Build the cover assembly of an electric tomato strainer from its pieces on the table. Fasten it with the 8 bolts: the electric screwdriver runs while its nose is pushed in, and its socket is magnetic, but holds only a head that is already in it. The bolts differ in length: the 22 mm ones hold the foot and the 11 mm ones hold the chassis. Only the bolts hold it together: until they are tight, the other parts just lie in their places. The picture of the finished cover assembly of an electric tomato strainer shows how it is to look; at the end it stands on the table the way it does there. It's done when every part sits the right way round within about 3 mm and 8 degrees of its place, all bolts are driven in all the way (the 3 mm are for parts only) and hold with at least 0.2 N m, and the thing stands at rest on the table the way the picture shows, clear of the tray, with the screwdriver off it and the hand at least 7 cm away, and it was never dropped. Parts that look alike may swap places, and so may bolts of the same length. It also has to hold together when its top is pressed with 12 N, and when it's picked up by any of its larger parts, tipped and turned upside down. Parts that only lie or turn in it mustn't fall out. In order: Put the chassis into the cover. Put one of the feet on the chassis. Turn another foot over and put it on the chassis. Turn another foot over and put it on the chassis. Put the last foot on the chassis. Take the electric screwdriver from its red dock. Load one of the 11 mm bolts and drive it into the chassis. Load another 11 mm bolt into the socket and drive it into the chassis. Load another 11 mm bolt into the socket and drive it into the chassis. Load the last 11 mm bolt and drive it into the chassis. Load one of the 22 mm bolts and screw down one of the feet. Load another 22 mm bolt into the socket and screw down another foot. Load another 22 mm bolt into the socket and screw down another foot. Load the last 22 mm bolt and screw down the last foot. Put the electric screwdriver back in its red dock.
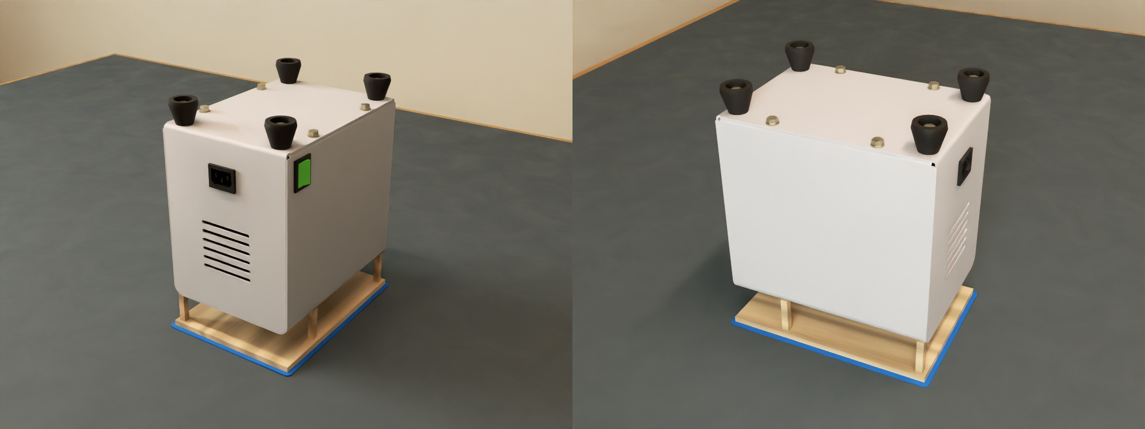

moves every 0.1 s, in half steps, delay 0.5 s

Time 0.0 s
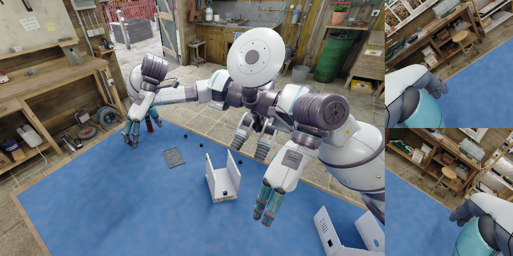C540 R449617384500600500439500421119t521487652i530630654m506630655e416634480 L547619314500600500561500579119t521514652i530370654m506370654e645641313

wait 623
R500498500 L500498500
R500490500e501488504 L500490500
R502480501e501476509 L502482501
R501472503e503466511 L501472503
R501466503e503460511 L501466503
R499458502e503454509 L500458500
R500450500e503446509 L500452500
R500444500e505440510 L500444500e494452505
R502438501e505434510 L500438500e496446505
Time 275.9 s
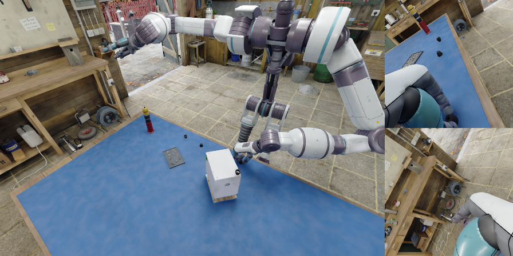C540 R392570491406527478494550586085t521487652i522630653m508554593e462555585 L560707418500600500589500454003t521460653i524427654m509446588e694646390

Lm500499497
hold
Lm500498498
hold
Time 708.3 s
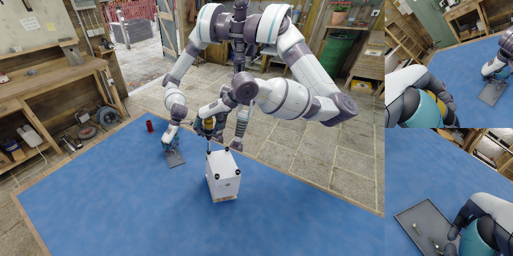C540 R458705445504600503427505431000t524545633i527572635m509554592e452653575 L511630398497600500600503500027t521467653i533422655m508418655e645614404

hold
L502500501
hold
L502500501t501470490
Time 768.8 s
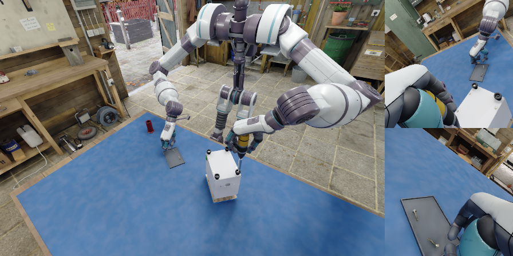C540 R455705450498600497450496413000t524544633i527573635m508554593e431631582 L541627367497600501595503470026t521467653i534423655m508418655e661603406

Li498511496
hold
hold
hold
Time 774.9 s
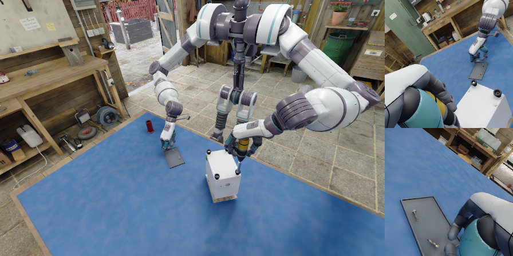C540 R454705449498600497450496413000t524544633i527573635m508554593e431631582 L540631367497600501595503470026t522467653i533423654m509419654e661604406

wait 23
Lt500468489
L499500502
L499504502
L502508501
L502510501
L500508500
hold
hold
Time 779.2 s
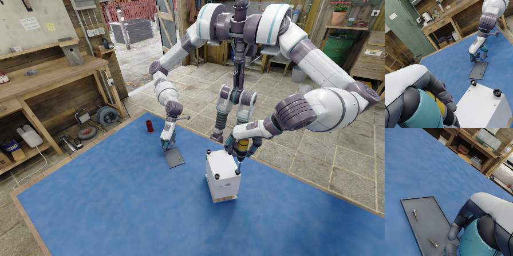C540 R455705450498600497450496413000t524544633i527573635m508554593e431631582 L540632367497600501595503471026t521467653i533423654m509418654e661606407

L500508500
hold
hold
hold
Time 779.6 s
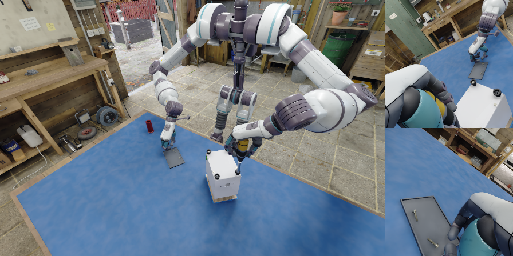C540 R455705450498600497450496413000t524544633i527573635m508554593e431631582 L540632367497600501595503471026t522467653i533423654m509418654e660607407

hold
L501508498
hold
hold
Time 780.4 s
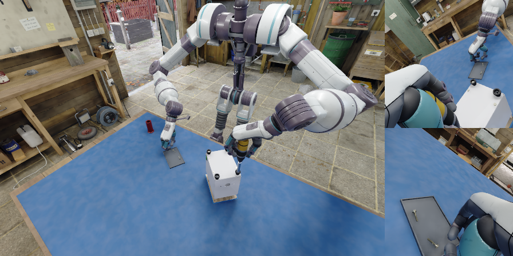C540 R455705450498600497450496413000t524544633i527573635m508554593e431631582 L540632367497600501595503471026t522467653i533423654m509418654e660607407

R505504497500504500500 Lt502468489
R513510493500514500500
R518518489500522500500 L500508500
R521520488500524500500
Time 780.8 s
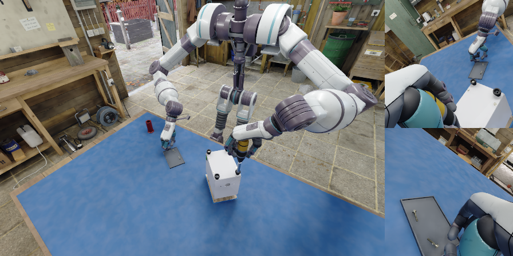C540 R455705450498600497450496413000t524544633i527573635m508554593e431631582 L540633367497600501595503471026t522467653i533423654m509418654e660607407

R520520490499522502500
R515518492499516502500 L500508500
R508518494
R501516496502504501500
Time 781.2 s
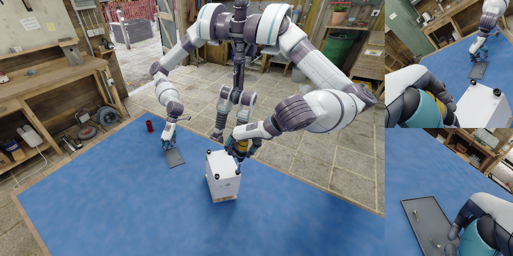C540 R456706449498600497446496416000t524544633i527573635m508554593e433633581 L540633367497600501595503471026t522467653i533423654m509418654e660607407

R499512497
R501506498 L501508498
Ri500500501 L501510498
hold
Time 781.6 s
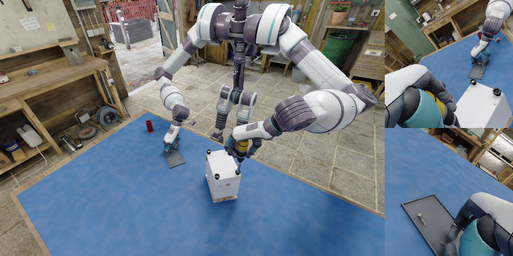C540 R460710447498600497434496425000t524544633i527573635m508554593e439641577 L540633367497600501595503471026t522467653i533423654m509418654e660607407

Rt500503501i500497501 L500508500
Rt500504501i500496501
Ri500496501
Rt500504500i500496500 Lt493467488i498514495
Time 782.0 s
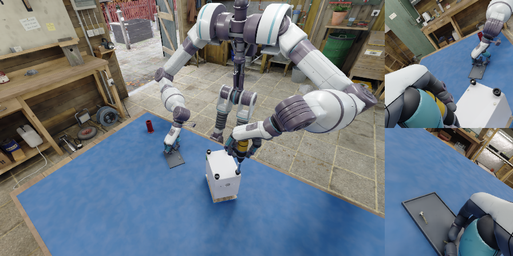C540 R460712447498600497433497426000t524545632i527573635m508554593e440642576 L540633367497600501595503471026t522467653i533423654m509418654e660607407

Rt500504500i500496501 Lt493466488m500518492
Rt500500499i500499500 L500508500i498514496
Rt501501499i501498499m500500497 Lt498465487i498514496m499521491
Rt501501498m500499496
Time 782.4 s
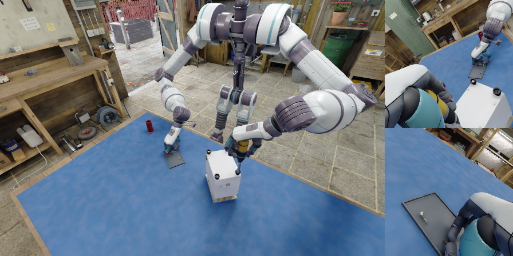C540 R459712446498600497433496426000t524547633i527569635m508554593e440642576 L540633367497600501596504471025t530466653i533421654m508421653e660607407

R500500500t501503499i500497499 Lt499466488i498513496
R500492500m500500496 Lt499467488i498512496
R500484500m500500496 Lm500521491
R500476500e487488500 Lt499468489
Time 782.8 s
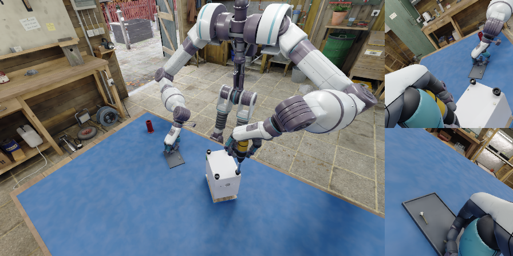C540 R460712446498600497433496426000t524549633i528567635m508554593e440642576 L540633367497600501596504471026t523466653i534422654m509418654e660607407

R500474500m500501497
R501474498 Lt499468489i498511497m499520492
R501480498
Lt499469489
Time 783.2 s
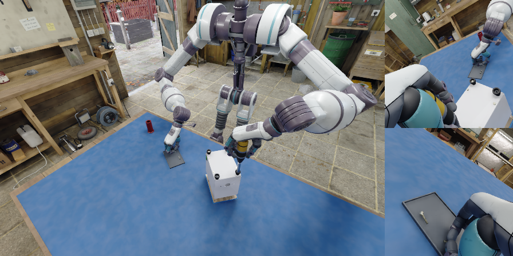C540 R460711447498600497433496426000t524550633i528567635m508554588e440642576 L540633367497600501595504471025t522466653i534423654m508418654e660607407

L500510500i497510497
Lt500470490
Lm499519492
Li498510497
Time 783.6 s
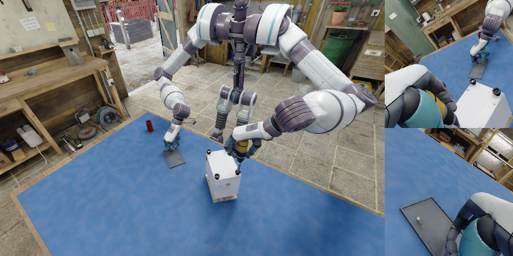C540 R460706447498600497433496426000t524550633i528567635m509555584e438640576 L540633367497600501596503471026t522467653i534423654m509418654e660607407

hold
hold
hold
hold
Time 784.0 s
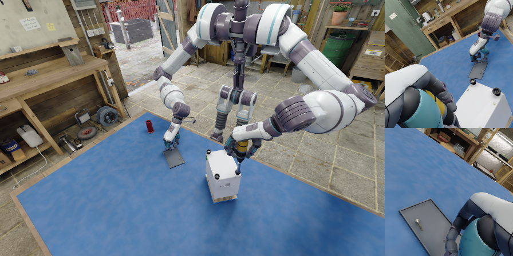C540 R460705447498600497433496426000t524550633i528567635m509555584e438640576 L540633367497600501595504471026t522467653i534423654m509418654e660607407

L501504498
L501496498
L503484499
L503470499
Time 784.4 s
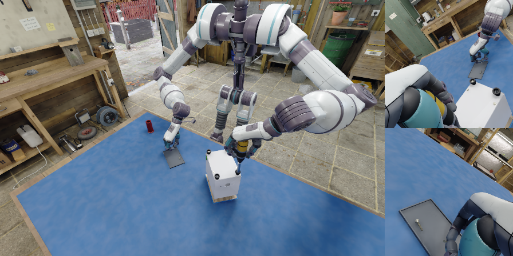C540 R460705447498600497433496426000t524550633i528567635m509555584e438640576 L540633367497600501595504471026t522467653i534423654m509418654e660607407

L501454496
L501450498
L499468502
L497484501t501470490
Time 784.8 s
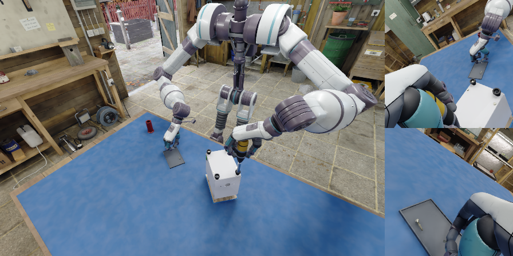C540 R460705447498600497433496426000t524550633i528567635m509555584e438640576 L540632367497600501595503470026t522467653i534423654m509418654e660607407

hold
hold
hold
hold
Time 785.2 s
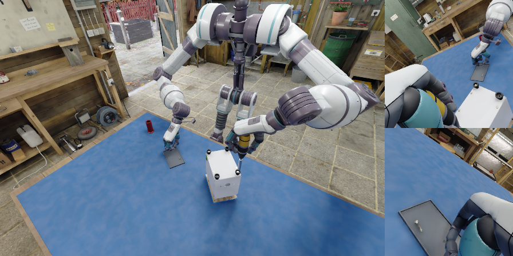C540 R460705447498600497433496426000t524550633i528567635m509555584e438640576 L541624366497600501595504470026t521467653i534423654m509418654e659604405

hold
hold
hold
hold
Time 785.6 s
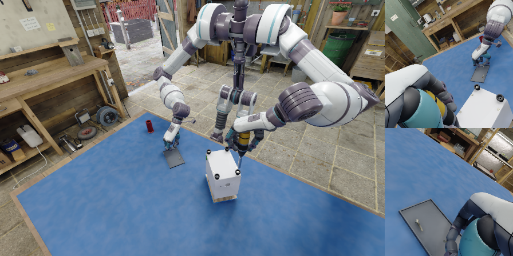C540 R460705446498600497433496426000t524550633i528567635m509555584e438640576 L540623366497600501595503470026t521467653i534423654m509418654e659604405

hold
Ri501497498
R500500500
Lt502470490
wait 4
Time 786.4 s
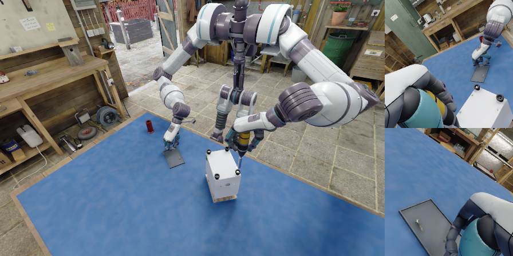C540 R460705446498600497433496426000t524550633i528567635m509555584e438640576 L540623366497600501595503470026t521467653i534423654m509418654e659604405

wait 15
Rt499502500
hold
hold
hold
hold
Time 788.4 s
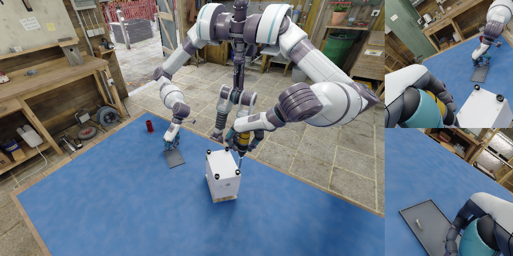C540 R460705446498600497433497426000t524550633i528567635m509555584e438640576 L540623366497600501595503470026t522467653i534423654m509418654e659604405

Ri500496498
Rt500501500 Lt502470490
hold
hold
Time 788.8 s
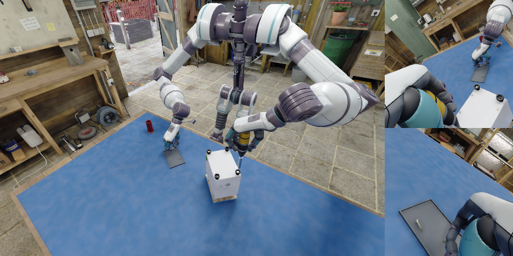C540 R460705446498600497433497426000t524550633i528567635m509555584e438640576 L540623366497600501595503470026t522467653i534423654m509418654e659604405

hold
Rt501502499
hold
hold
hold
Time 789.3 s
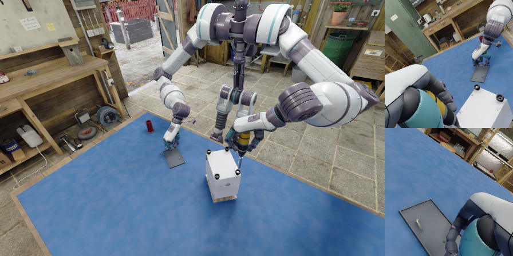C540 R460705446498600497433497426000t524550633i528567635m509555584e438640576 L540623366497600501595503470026t522467653i534423655m509418654e659604405

hold
hold
hold
hold
hold
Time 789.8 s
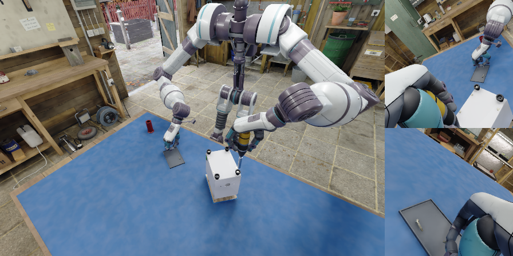C540 R460705446498600497433497426000t524550633i528567635m509555584e438640576 L540623366497600501595503470026t522467653i534423655m509418654e659604405

hold
hold
hold
hold
Lt502470490
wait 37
R500498500
R505484497499496504500 L494496513
R510468495499492510500 L485496527
R521462492499486516500 L474494542
R532468493501482523500 L469494551
R537474490500478527500 L465494558
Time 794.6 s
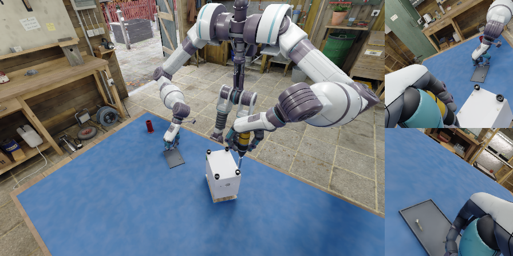C540 R460705446498600497433497426000t524550633i528567635m509555584e438640576 L540623366497600501595503470026t522467653i534423655m509418654e659604405

R533476487499478529500e500500475 L464496562
R534476485499478529500 L463494566
R535476488501478530500 L463492566498500499500
R535476488501476530500 L463494564
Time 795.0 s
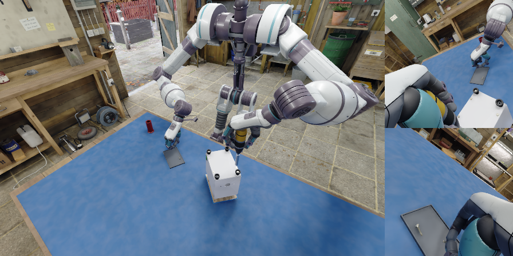C540 R462699445491600496438491422000t524550633i528567635m509555584e437639575 L537623371497600501596503471026t522467653i534423655m509418654e658605405

R534474485500476527500 L462494560
R533476487500478527500 L465494558
R533476489499478529500e498496474 L464492560
R535476490499478529500 L464492562
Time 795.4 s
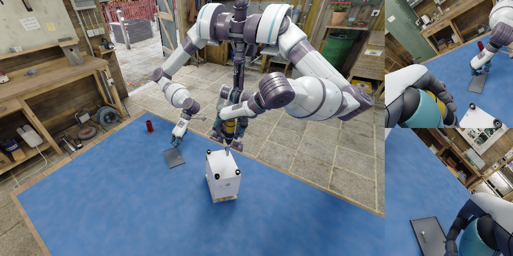C540 R469693442468595493456479413000t524550633i528567635m509555584e438640568 L529622386497600501596503471026t522467653i534423655m509418654e654608405

R535478490500478527500 L461494565
R533480487500478527500 L461496565
R532480485499476529500 L461494565
R534478485499476529500e496492474 L462494561
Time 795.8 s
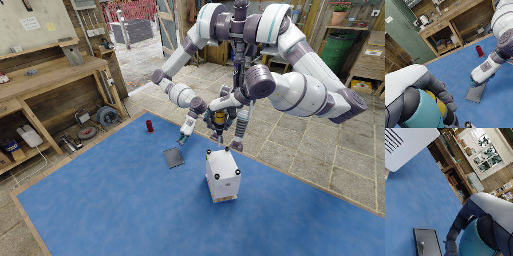C540 R476687439451586486477472407000t524550633i528567635m509555584e438640563 L521622399498600500596502471026t522467653i534423655m509418654e648611404

R532476485500478527500 L465496558
R531476487500478527500 L470500549499500502500
R531478489499478529500 L476504543
R530478491499476529500e490484478 L485510527t502471491
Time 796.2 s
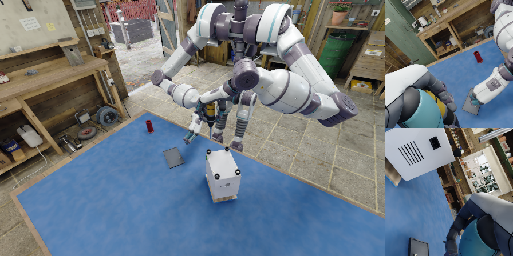C540 R482682436436573476500469405000t524550633i528567635m509555584e438639558 L513621413498600500596502471026t522467653i534423655m509418654e639614403

R530478493500476527500 L494514513
R526478489500478527500 L499510504
R528480490500478527500
R526478489499478529500
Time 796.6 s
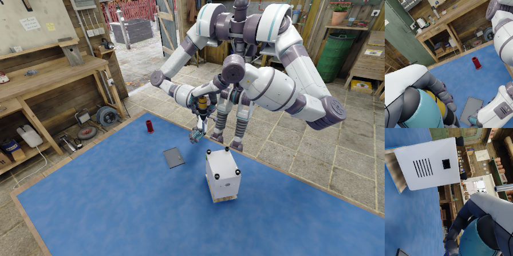C540 R489676432427558464522471407000t524550633i528567635m509555584e437638552 L505621425497600500596502471026t522467653i534423655m509418654e630618402

R528478490499476529500e486476477
R526478491500478527500
R524478491501480523500
R519484491500484519500
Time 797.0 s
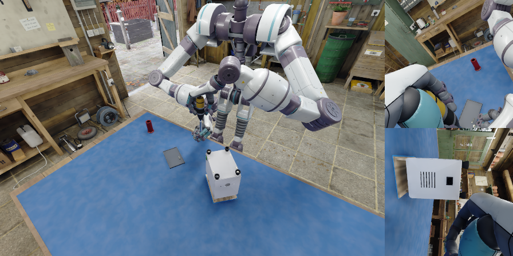C540 R494672430424544453541477412000t524550633i528567635m509555584e435635549 L504624428497600500596503471026t523467653i534423655m509418654e630619403

R513488493500488515500
R507494498
R503498499
hold
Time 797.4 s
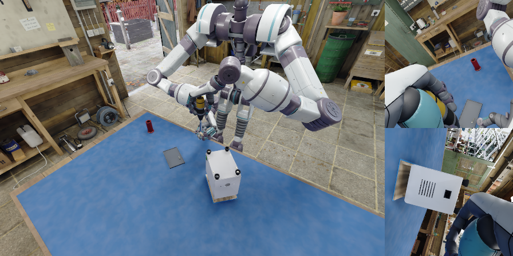C540 R500666428425527440559488420000t524550633i528567635m509555584e433631545 L504624428497600500596503471026t523467653i534423655m509418654e630619403

hold
hold
hold
hold
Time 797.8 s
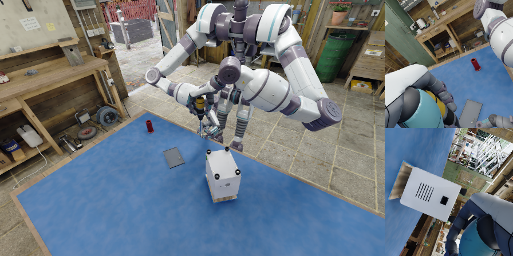C540 R504663426428520434567495426000t524550633i528567635m509555584e432628542 L504624427497600500596503471026t523467653i534423655m509418654e630619403

hold
hold
Lt501470491m498518493
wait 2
Lt501472491m500518493
hold
Lt500473491
hold
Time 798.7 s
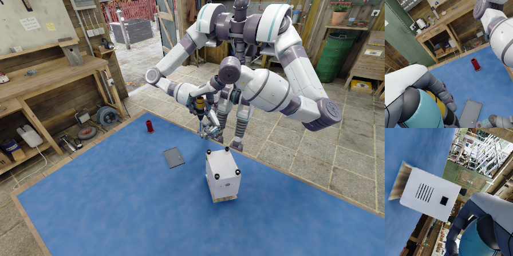C540 R504663426428520434567494426000t524550633i528567635m509555584e432628542 L504624427497600500596503471026t523467653i534423655m508418654e630619403

hold
hold
hold
Lm500517493
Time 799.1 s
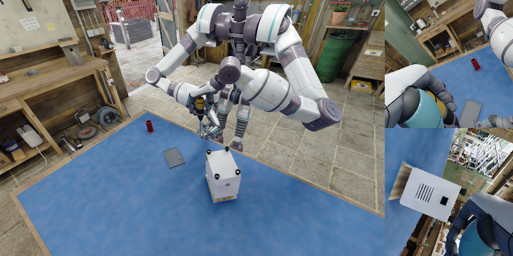C540 R504663426428520434567494426000t524550633i528567635m509555584e432628542 L504624427497600500596503471026t523467653i534423655m508418654e630619403

hold
hold
Lt499473491
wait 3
Lm500518493
hold
hold
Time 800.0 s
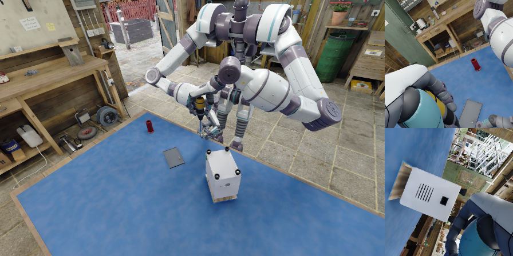C540 R504663426428520434567494426000t524550633i528567635m509555584e432628542 L504624427497600500596503471026t522467653i534423655m508418654e630619403

hold
hold
hold
Li499509497
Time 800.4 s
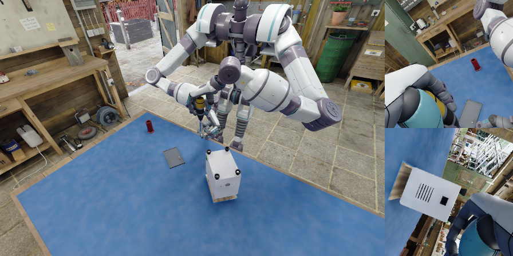C540 R504663426428520434567494426000t524550633i528567635m509555584e432628542 L504624427497600500596503471026t522467653i534423655m508418654e630619403

hold
hold
hold
hold
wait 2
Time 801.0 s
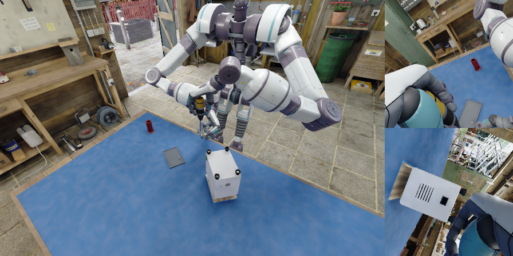C540 R504663426428520434567494426000t524550633i528567635m509555584e432628542 L504624427497600500596503471026t521467653i534423654m509418655e630619403

hold
Lt501474492
hold
hold
hold
hold
hold
hold
Lt501473492
hold
hold
Li498509497
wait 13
Lt502473492
L500502500500494500500
L501506503500488500500
L501508503500482500500m499517493
L501508503499480502500
L501508503499482502500
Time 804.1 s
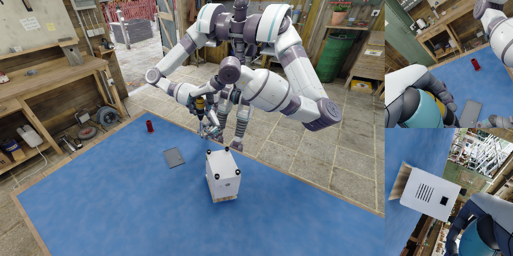C540 R504663426428520434567494426000t524550633i528567635m509555584e432628542 L504624427497600500596503471026t522467653i534423654m509418654e630619403

L501506503499482502500
L500506500499480502500
L500506500499480502500
L502506501499482502500t500473492
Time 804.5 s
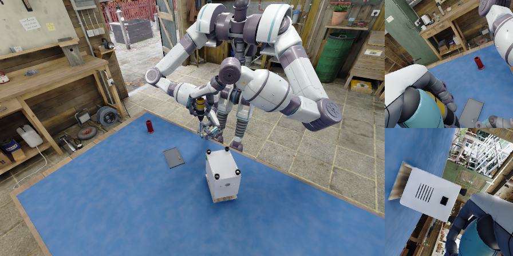C540 R504663426428520434567494426000t524550633i528567635m509555584e432628542 L504625428497600500598503480026t523467653i534423654m508418654e632621404

L501508503499482502500
L501506503499486502500
L502504501
L503504499
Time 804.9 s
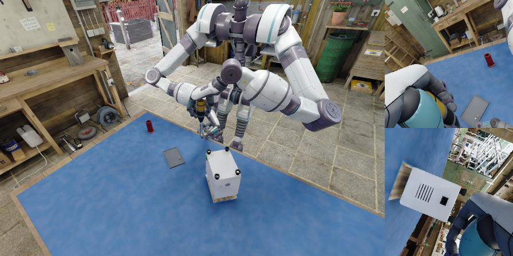C540 R504663426428520434567494426000t524550633i528567635m509555584e432628542 L504627428496600500600504493026t523467653i534423654m508418654e633622406

L500504500
L500502500
hold
L502500501m500517493
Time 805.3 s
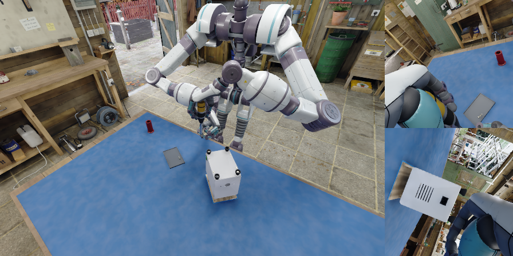C540 R504663426428520434567494426000t524550633i528567635m509555584e432628542 L504629428495600499600505505026t523467653i534423654m508418654e634625407

L501500503
L499500502
L500496500
R500498500
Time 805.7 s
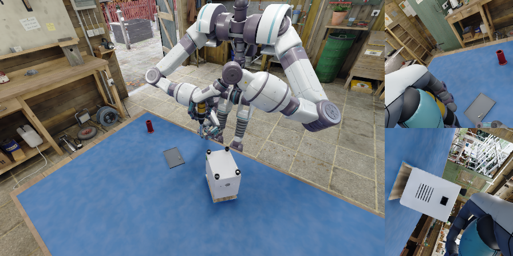C540 R504663426428520434567494426000t524550633i528567635m509555584e432628542 L504630428495600499600506506026t523467653i534423654m508418654e635625408

Lt499473492
hold
hold
hold
